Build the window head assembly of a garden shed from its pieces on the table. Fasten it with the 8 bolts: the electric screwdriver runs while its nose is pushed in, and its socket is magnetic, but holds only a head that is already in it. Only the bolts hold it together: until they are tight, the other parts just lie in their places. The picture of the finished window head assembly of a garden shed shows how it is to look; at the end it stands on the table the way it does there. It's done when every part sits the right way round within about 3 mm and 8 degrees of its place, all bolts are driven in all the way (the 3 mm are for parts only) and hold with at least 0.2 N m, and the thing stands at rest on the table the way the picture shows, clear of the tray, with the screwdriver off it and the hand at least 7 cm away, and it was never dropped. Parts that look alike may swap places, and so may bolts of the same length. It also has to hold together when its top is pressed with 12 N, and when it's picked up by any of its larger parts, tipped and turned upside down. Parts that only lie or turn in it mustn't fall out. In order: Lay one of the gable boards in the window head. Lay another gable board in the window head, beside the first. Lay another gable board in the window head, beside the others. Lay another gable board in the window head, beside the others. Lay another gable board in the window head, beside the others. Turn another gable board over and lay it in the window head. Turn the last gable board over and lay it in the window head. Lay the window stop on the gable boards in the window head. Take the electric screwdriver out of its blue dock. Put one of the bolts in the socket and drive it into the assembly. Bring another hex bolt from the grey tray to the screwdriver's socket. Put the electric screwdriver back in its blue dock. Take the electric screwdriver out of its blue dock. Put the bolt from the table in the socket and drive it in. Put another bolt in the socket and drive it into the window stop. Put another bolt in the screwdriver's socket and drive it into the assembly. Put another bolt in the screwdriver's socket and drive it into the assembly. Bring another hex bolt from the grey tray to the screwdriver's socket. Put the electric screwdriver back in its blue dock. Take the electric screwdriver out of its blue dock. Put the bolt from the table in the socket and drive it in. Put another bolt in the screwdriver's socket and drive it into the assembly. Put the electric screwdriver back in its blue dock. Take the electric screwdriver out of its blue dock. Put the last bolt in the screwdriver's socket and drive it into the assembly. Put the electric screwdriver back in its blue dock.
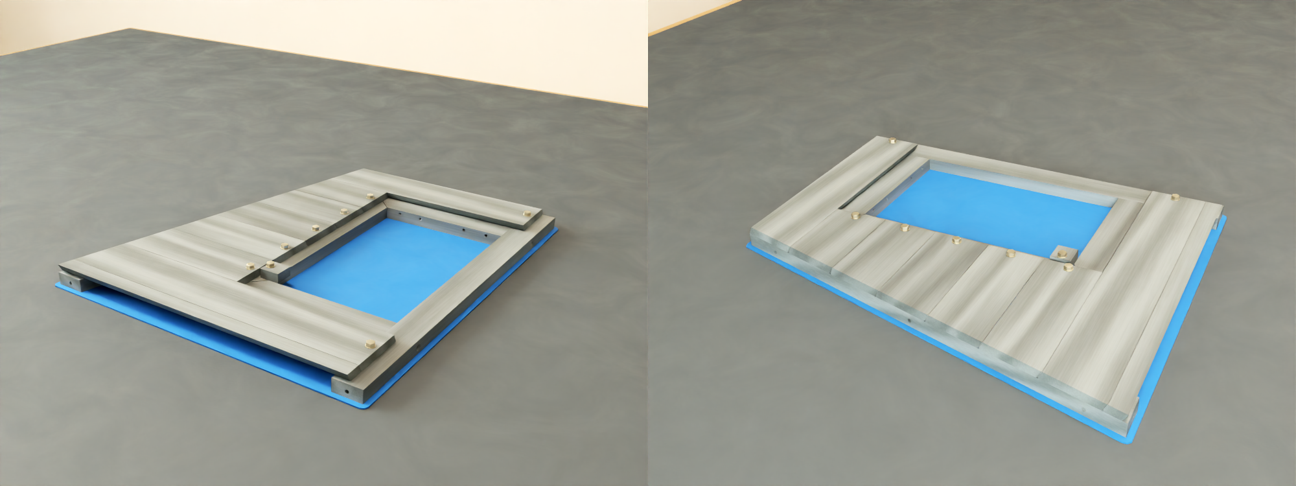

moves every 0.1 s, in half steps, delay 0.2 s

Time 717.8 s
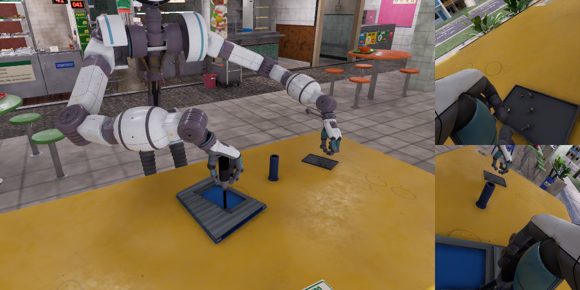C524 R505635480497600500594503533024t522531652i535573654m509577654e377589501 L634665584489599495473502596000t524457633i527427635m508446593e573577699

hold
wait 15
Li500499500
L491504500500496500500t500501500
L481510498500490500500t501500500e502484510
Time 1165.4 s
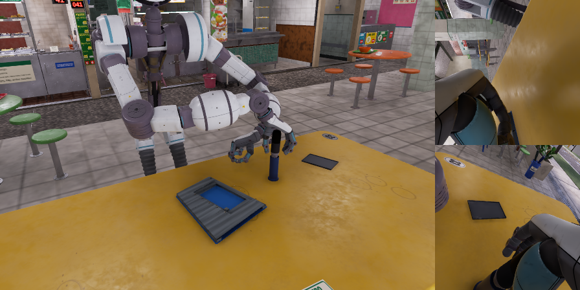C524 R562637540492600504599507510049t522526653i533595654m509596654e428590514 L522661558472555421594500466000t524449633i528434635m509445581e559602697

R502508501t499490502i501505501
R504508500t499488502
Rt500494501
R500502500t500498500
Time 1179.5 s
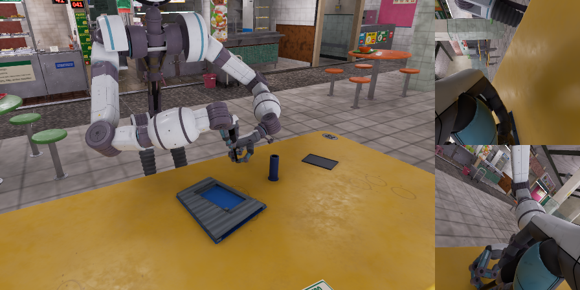C524 R515629549519594528531467589023t522530653i534572654m510575655e393609515 L522661558472555421594500466000t525449633i528434635m509445581e559602697

R503500499 Lt500497499
R504500500 L500500500
R504500500 Li501503498
Ri497486495
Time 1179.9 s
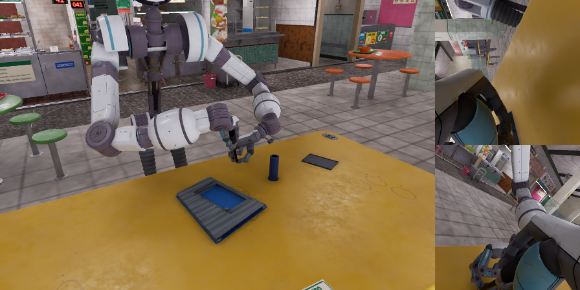C524 R516630549519594528531467589023t522530653i534572654m510575655e393609515 L522661558472555421594500466000t525449633i528434635m509445581e559602697

R502498501
R501496503
hold
R498498504m497480489 L499498502
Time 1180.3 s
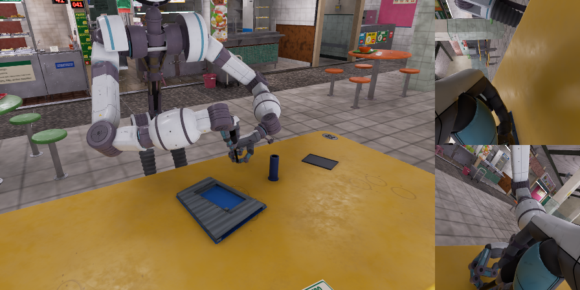C524 R516630549519594528531467589023t522530653i534572654m510575655e394609515 L522661558472555421594500466000t525449633i528434635m509445581e559602697

hold
R496500503
R496500500
hold
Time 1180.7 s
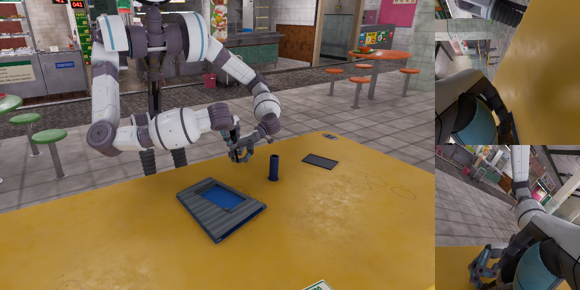C524 R516630549519594528531467589023t522530653i533572654m507574654e394609516 L522661559472555421594500466000t525449633i528434635m509445581e559601698

R498500499
R501500498
hold
R503500499
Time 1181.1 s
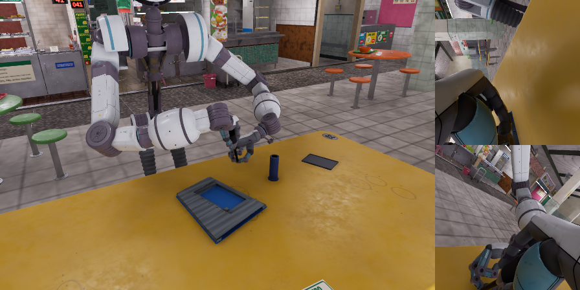C524 R516630549519594528531467589023t522530652i533572654m507574654e393609516 L522661559472555421594500466000t525449633i528434635m509445581e559602698

hold
R502498501
R502498501t502531490
R502498501
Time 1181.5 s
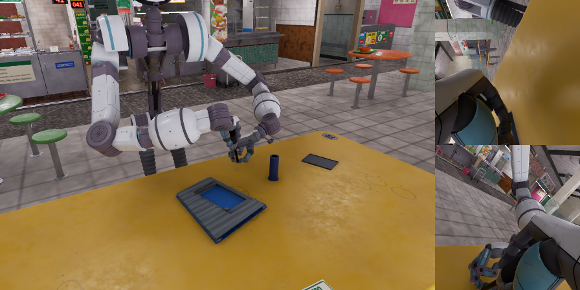C524 R516630549519594528531467589023t522530652i533572654m507574654e394609516 L522661559472555421594500466000t525449633i528434635m509445581e559602698

hold
R499498502
hold
R499500502 Li500503499
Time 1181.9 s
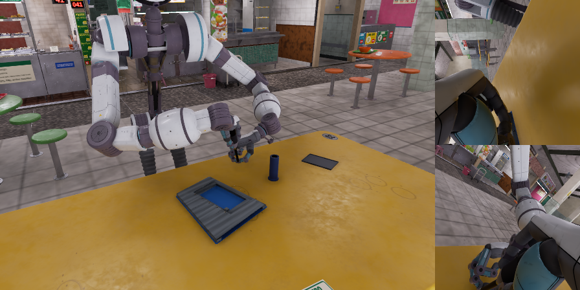C524 R516630549519594528531467589023t521530652i533572654m507574654e394609516 L522661559472555421594500466000t525449633i528434635m509445581e559601698

hold
R497500501 Lt500497498
hold
Rm500480489
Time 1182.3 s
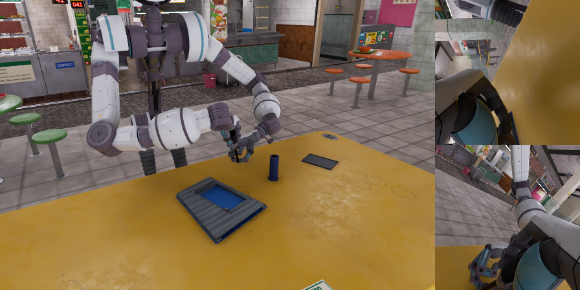C524 R516630549519594528531467589023t521530652i533572654m507574654e394609516 L522661559472555421594500466000t525449633i528434636m509445581e559601698

Ri497485494
Rt501531490
hold
hold
hold
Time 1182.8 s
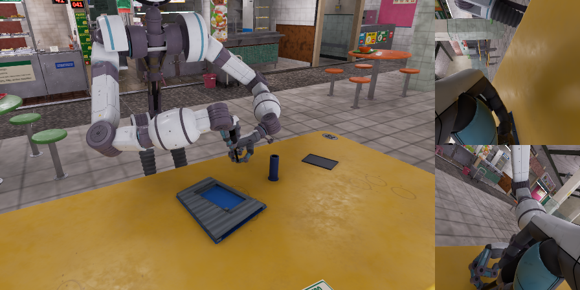C524 R516630549519594528531467589023t521530652i533572654m507574654e393609516 L522661559472555421594500466000t525449633i528434636m509445581e559601698

R502500501501506503500
R502500501504520506500
R502500501506530510500e471506500
R500500500506534512500
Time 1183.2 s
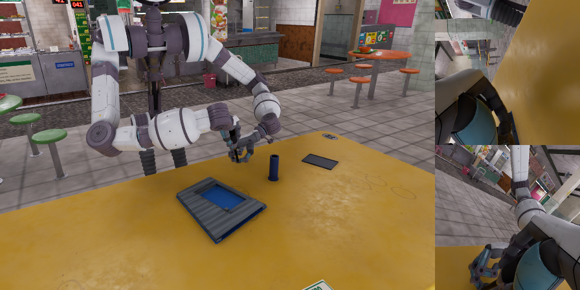C524 R516630549518594528535467588023t521530652i533572654m507574654e392610516 L522661559472555421594500466000t525449633i528434636m509445581e559601698

R501498498506534512500
R503498499506534512500
R504498502506534510500
R502500501506534510500
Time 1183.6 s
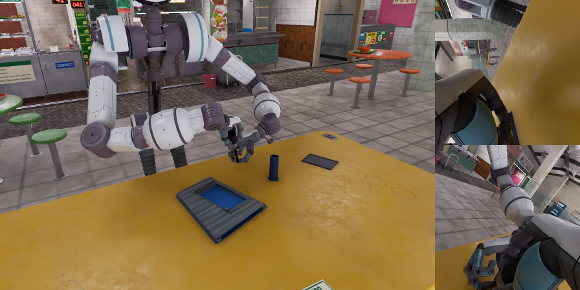C524 R516630549517595528559468574023t521530652i533572654m507574654e386611516 L522661559472555421594500466000t525449633i528434636m509445581e559602698

R501500498506534512500
R503498499506534512500 Lt499497498
R502498501506534512500
R500500500506534510500
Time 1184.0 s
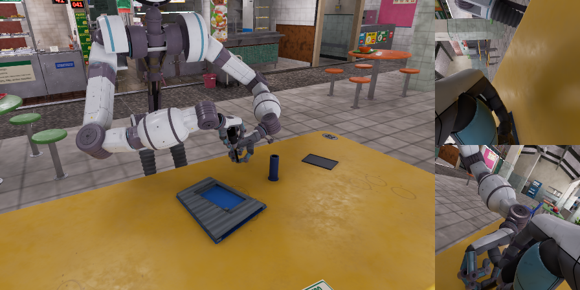C524 R517630549515595529578471555023t521530652i533572654m507574654e381613517 L522661559472555421594500466000t525449633i528434636m509445581e559602698

R498500499506534510500
R499500497506534512500
R501498498506534512500
R501500498506534512500
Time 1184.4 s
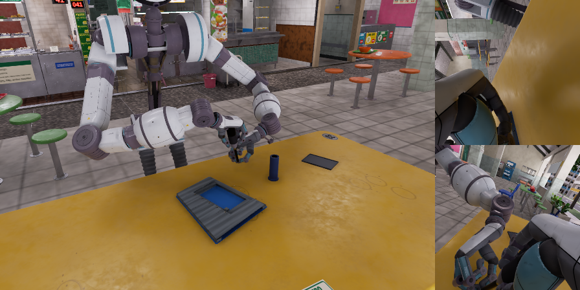C524 R517630549514594530592476531023t521530652i533572654m507574654e377614519 L522661559472555421594500466000t525449633i528434636m509445581e559602698

R501500498506534512500 L500500500
R501500498506534512500
R500500500504532511500
R500500500502524510500e501506507 Lt500497499
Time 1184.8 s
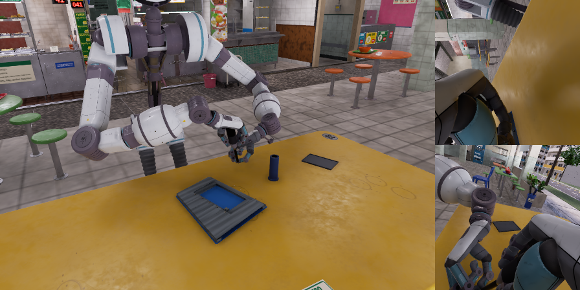C524 R517630548514594531599484505023t521530652i533572654m507574654e376617521 L522661559472555421594500466000t524449633i528434636m509445581e559602698

R500500500502512505500 Li501503498
R501500503498494499500t501531491
R500500504496484494500
hold
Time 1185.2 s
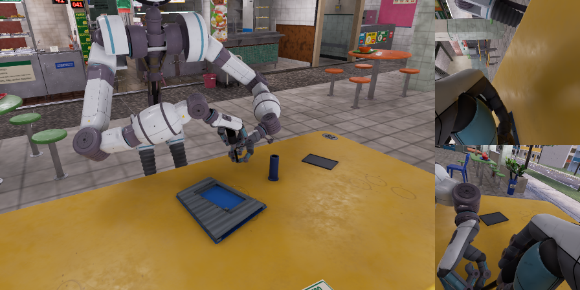C524 R517630548513594532599489491023t521530652i533572654m507574654e376617522 L522661559472555421594500466000t525448633i528434636m509445581e559602698

R500500500498496499500
R500500500
hold
hold
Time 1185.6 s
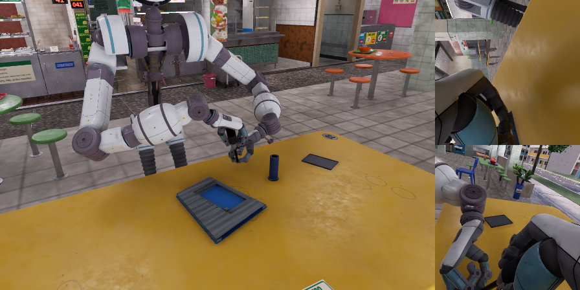C524 R517630548513594531599487498023t520530653i533571654m507574654e376617521 L522661559472555421594500466000t525448633i528435635m509445581e559602697

R498496499
R498492499
R497488496 L500500500
R496484494
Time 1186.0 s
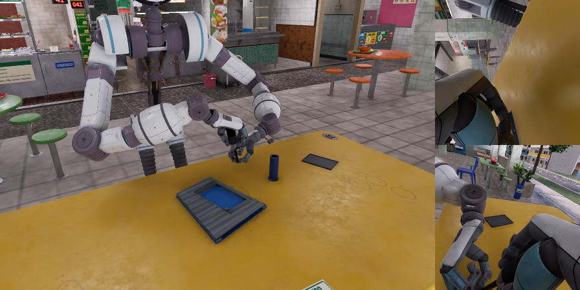C524 R517629548513594531599487498023t520530653i533571654m507574654e376617521 L522661558472555421594500466000t525448632i528435635m509445581e559602697

R497480492
R499480493
R498482495
R497486496
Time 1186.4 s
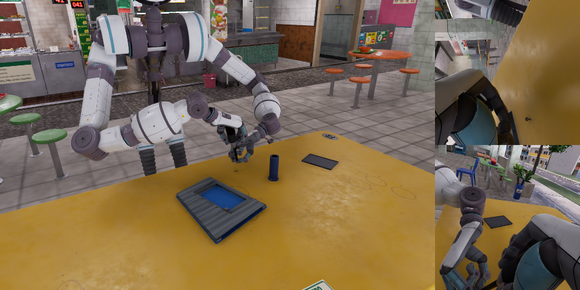C524 R517626547513594531599487498023t520530653i533571654m507574654e376615520 L522661558472555421594500466000t524448632i528435635m509445581e559602697

hold
hold
hold
hold
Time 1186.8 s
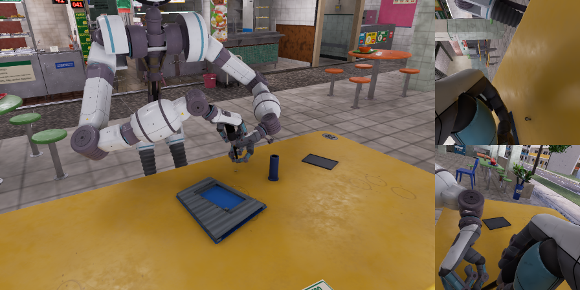C524 R516625546513594531599487498023t520530653i533571654m507574654e376615519 L522661558472555421594500466000t524448632i528435635m509445581e559602697

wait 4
R500496500498496499500
R498496499499492497500
R496494498498486495500
R496494498495480491500
R498494499494474490500
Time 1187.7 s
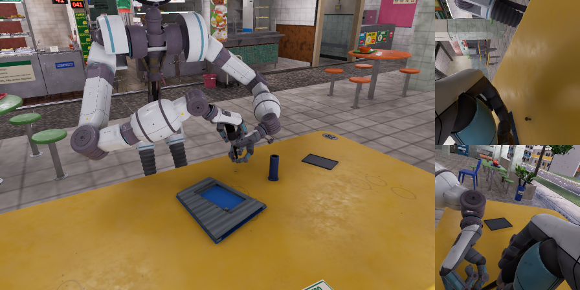C524 R516624546513594531599485503023t520530653i533571654m507574654e376614518 L522661558472555421594500466000t524448632i528435635m509445581e559602697

R498492499494468490500
R498490499494466488500
R496494498494468488500
R495494497494468488500
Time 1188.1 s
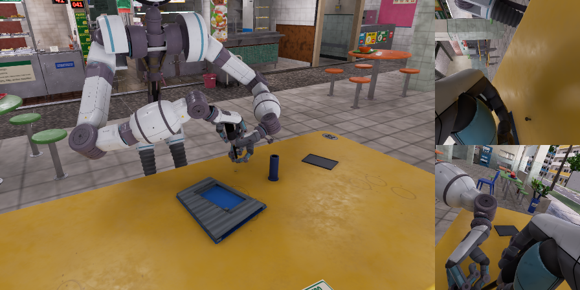C524 R516623546514594529593477527023t520530653i533571654m507574654e376611516 L522661558472555421594500466000t524448632i528435635m509445581e559602697

R495492497493466488500
R496492498493466488500
R498494499494468488500
R498494499494468488500
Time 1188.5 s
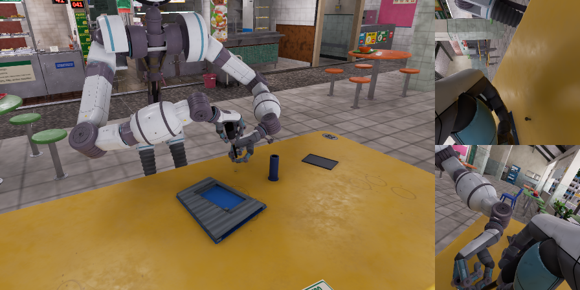C524 R515622546516595528583471548023t520530653i533571654m507574654e379609514 L522661558472555421594500466000t524448632i528435635m509445581e559602697

R497494496494466490500
R497492496494466490500
R496492498494468490500
R496492498494468490500e523486489
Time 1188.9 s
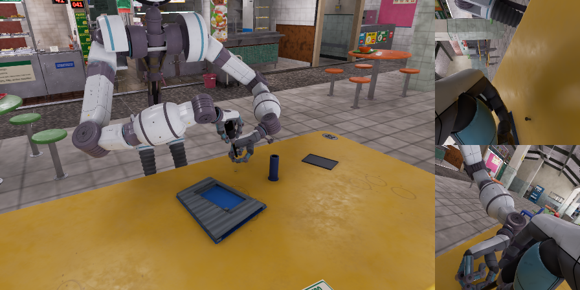C524 R514621545518594528565467568023t520530653i533571654m507574654e383608513 L522661558472555421594500466000t524448632i528435635m509445581e559602697

R496492498492468489500
R496492498494470490500
R497494501495474491500
R498496499496482494500
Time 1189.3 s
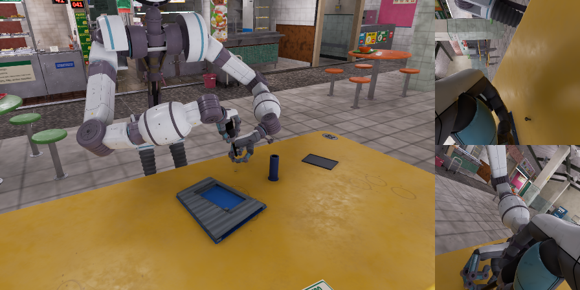C524 R513620545520594528542466584023t520530653i533571654m507574654e388606512 L522661558472555421594500466000t524448632i528435635m509445581e559602697

R500496500497488496500
hold
R500498500499498502500t501532490
hold
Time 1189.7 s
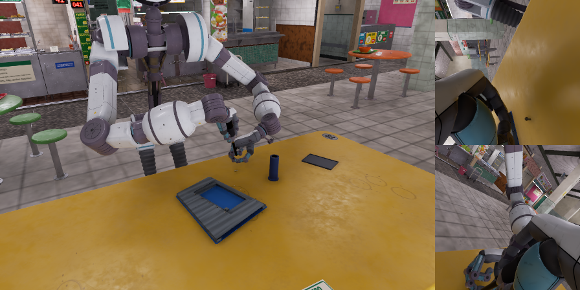C524 R513620545520594528532466589023t520530653i533571654m507574654e391605512 L522661558472555421594500466000t524448632i528435635m509445581e559602697

hold
hold
R498496499498500499500
hold
hold
